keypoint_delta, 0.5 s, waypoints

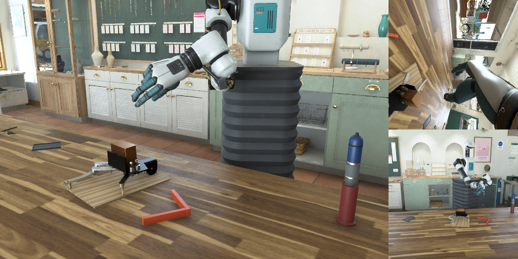R -127 171 934, -65 65 38, -52 -2 -85, 62, tips 16 15 126, 23 91 127, 6 92 126, -10 40 63, -21 39 57. Base. Camera 474, 0 27 96, 100 0 0

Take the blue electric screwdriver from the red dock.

R493469466569556473555557456t499489499i501499498m500497500r500500501l500500501 B500500500
